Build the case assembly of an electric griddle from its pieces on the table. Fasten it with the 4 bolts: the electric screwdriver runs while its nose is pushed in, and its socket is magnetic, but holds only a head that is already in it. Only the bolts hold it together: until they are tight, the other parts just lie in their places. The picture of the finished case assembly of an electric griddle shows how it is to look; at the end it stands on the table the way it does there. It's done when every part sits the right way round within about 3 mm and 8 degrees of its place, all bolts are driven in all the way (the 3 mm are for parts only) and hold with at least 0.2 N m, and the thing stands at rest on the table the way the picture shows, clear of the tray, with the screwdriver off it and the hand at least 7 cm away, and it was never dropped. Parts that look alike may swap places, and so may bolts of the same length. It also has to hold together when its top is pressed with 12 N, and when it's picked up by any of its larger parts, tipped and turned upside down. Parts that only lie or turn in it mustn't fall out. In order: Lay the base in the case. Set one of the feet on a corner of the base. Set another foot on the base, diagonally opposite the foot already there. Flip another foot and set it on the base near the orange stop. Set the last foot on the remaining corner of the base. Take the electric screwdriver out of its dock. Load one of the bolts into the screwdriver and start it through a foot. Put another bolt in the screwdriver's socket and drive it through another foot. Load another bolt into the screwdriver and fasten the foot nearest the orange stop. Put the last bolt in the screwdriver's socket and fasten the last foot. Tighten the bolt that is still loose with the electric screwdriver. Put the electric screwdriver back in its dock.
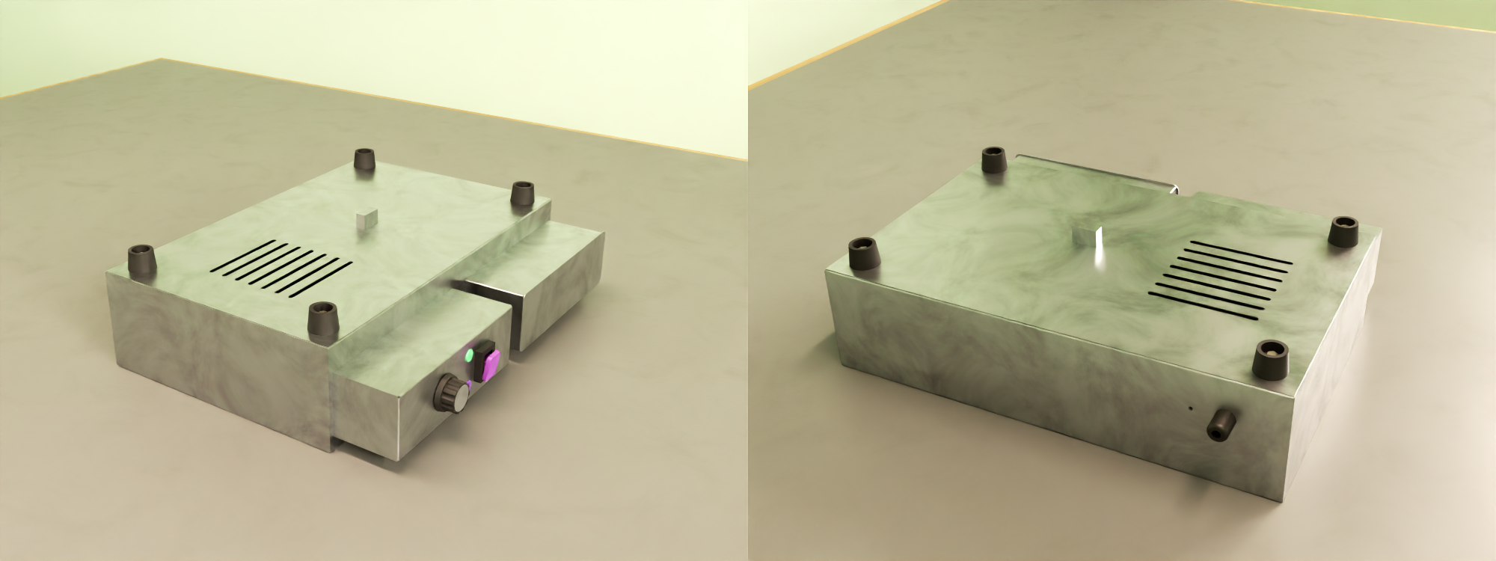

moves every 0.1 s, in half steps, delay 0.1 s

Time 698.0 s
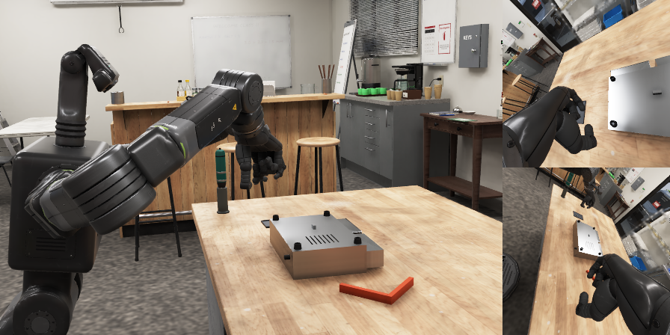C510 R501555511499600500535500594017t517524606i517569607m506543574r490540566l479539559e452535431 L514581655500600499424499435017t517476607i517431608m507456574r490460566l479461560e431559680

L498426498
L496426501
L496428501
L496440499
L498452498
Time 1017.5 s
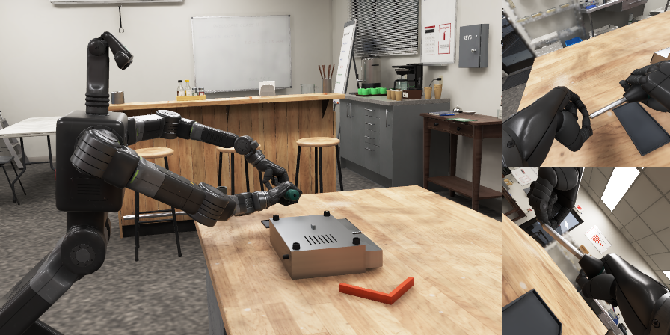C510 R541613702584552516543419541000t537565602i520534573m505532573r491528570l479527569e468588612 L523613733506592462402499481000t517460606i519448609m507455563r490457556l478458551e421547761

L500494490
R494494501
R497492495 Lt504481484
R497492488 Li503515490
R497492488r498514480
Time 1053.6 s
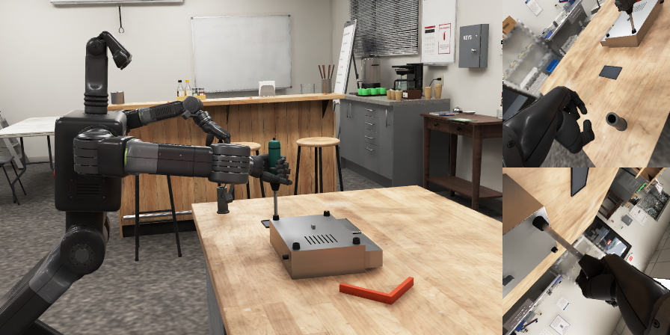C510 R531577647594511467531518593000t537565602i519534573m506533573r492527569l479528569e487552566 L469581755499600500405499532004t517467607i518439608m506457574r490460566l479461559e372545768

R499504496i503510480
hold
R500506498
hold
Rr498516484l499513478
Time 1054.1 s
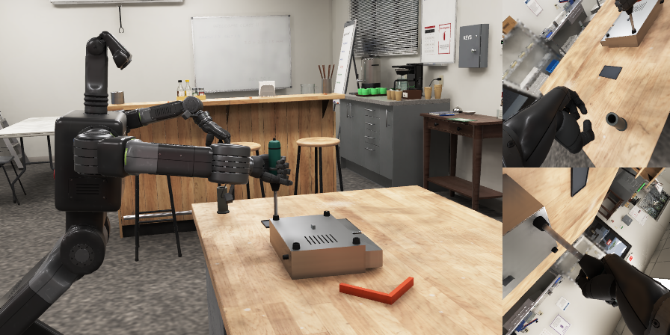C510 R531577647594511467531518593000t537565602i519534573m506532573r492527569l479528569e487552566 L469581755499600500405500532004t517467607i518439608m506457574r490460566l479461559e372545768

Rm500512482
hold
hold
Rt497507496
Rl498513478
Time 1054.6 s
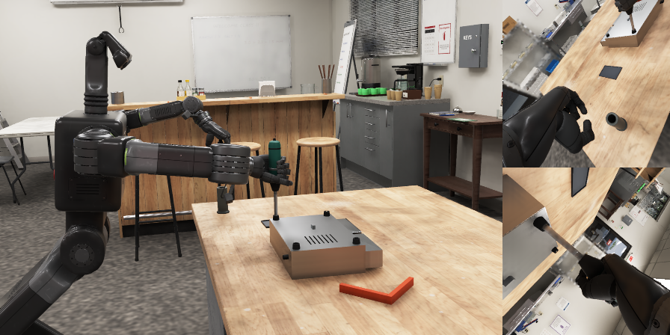C510 R531577647594511467531518593000t537565602i519534573m506532573r491528570l479528569e487552566 L469581755499600500405500532004t517467607i518439608m506457574r490460566l479461559e372545768

Rr498514482
Re470644492
hold
R500508492
Rm500512483
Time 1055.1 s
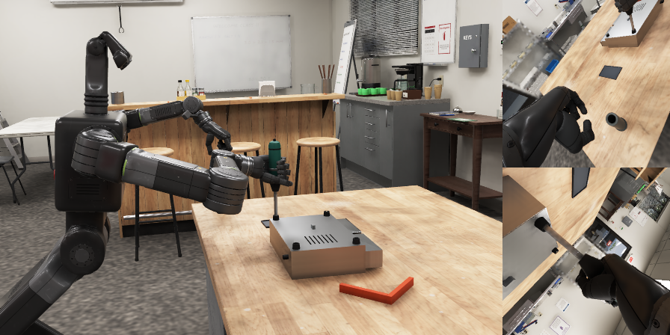C510 R531577647594511467531518593000t537565602i519534573m506532573r491528570l479527569e484570564 L469581755499600500405499532004t517467607i518439608m506457574r490460566l479461559e372545768

hold
Rt497507495
Rr499514481
R500506498
hold
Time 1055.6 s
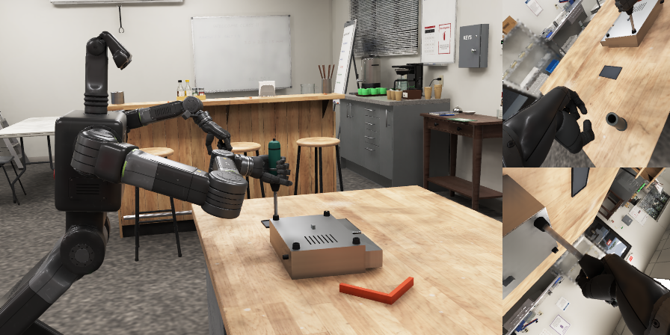C510 R531578647594511467531518593000t537566601i519534573m505532573r491528570l479527569e483570564 L469581755499600500405500532004t517467607i518439608m506457574r490460566l479461559e372545768

hold
hold
Rt497506497
hold
R499506496
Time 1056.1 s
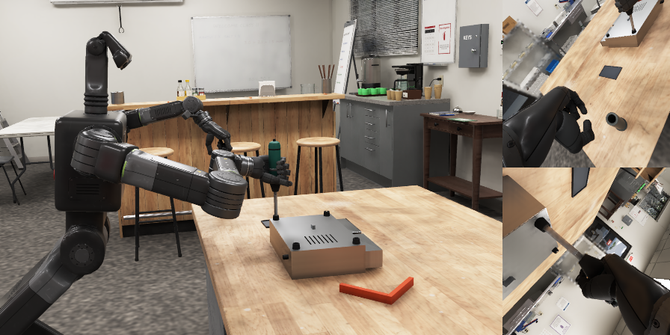C510 R531578647594511467531518593000t537565602i519534573m505532573r491528570l479527569e483570564 L469581755499600500405499532004t517467607i518439608m506457574r490460566l479461559e372545768

hold
hold
R500504498
hold
R498506498
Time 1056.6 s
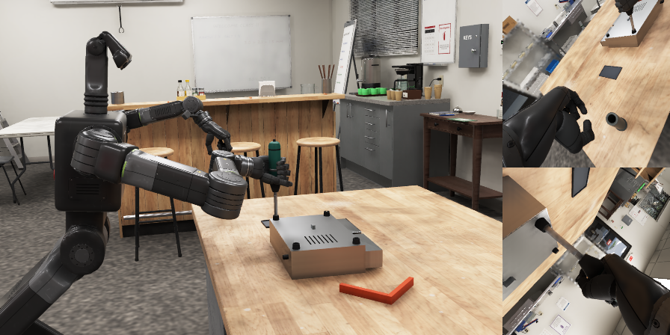C510 R531578647594511467531518593000t537565602i519534573m505532573r491528570l479527569e483570564 L469581755499600500405500532004t517467607i518439608m506457574r490460566l479461559e372545768

hold
hold
hold
Rr499514480
R500506498
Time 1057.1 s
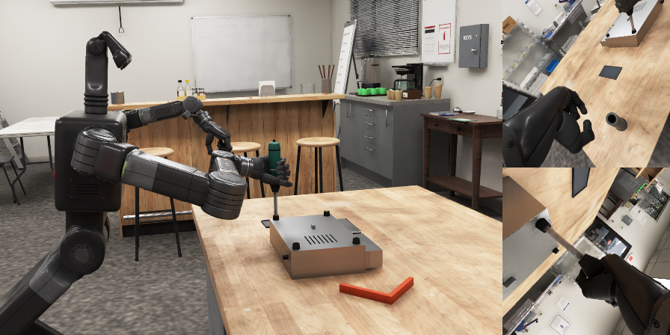C510 R531578647594511467531518593000t537565602i519534573m505532573r492528570l479527569e483571564 L469581755499600500405500532004t517467607i518439608m506457574r490460566l479461559e372545768

hold
hold
hold
Rr498515482
R500506498
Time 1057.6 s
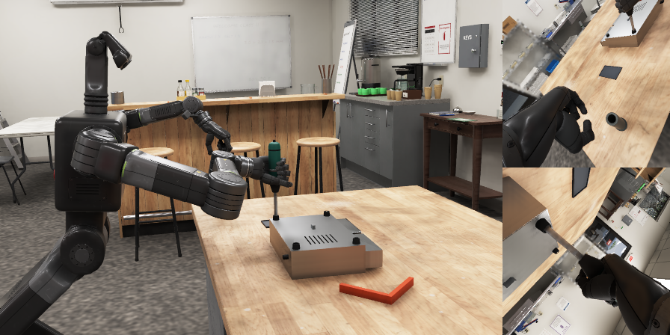C510 R531578647594511467531518594000t537565602i519534573m505533573r492527568l479527569e483571564 L469581755499600500405500532004t517467607i518439608m506457574r490460566l479461559e372545768

hold
hold
Rr498515483
R499506496
hold
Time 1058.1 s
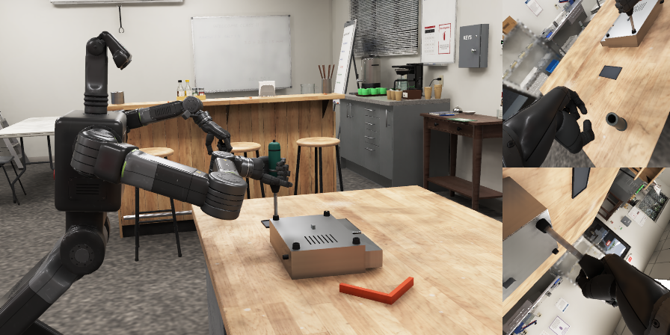C510 R531578647594511468530518594000t537565602i519534573m505533573r491527569l479528569e483571564 L469581755499600500405500532004t517467607i518439608m506457574r490460566l479461559e372545768

hold
Rm500512482
Rr498515483
R500506498
hold
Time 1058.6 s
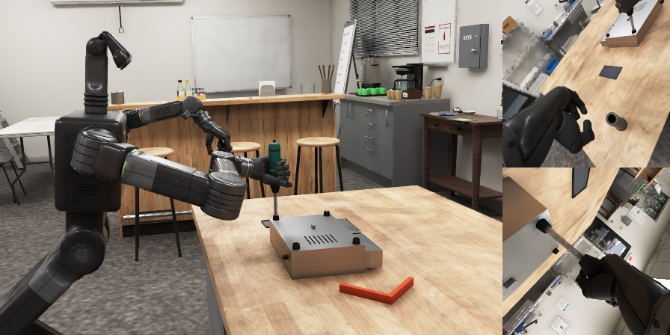C510 R531579647594511467531517594000t537565602i519534573m505533573r491527569l479527569e483571564 L469581755499600500405500532004t517467607i518439608m506457574r490460566l479461559e372545768

Rt497506497
Rr498516484
Re415678541
hold
hold
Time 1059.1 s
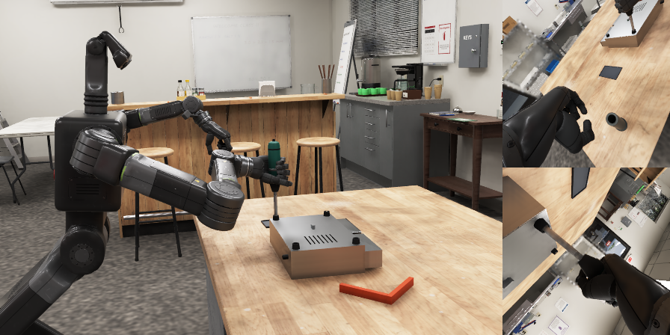C510 R531578647594511469529518594000t537565602i519534573m505533573r491528569l479528568e476588567 L469581755499600500405499532004t517467607i518439608m506457574r490460566l479461559e372545768

R498504490t497506496
R497500497
R497498497
R497496497
R496494499
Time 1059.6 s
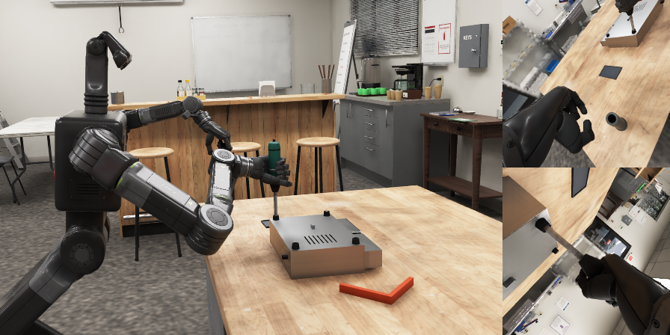C510 R531578647594511467531517593000t537565602i519534573m505533573r491528569l479528568e473593569 L469581755499600500405499532004t517467607i518439608m506457574r490460566l479461559e372545768

R496494499
R496490499
R496488499r498516485
R495482497
R497476497
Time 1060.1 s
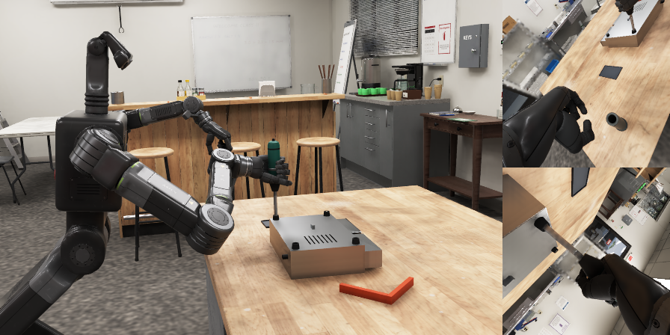C510 R530576647594509467531518593000t537565602i519534573m505533573r491528570l479528568e473592570 L469581756499600500405499532004t517467607i518439608m506457574r490460566l479461559e372545768

R497472497
R500470498
R500472498
R500480498r499514483
R498486498
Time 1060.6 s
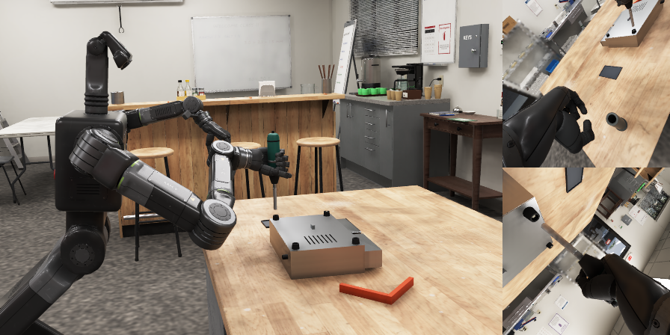C510 R530571647594510467531518593000t537565602i520534573m505533573r491529570l479528568e475590571 L469581756499600500405499532004t517467607i518439608m506457574r490460566l479461559e372545768

hold
hold
Rr498514482
hold
hold
hold
hold
Rt497505497
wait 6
Rr499514482
hold
Rt497505498r498514481
hold
hold
hold
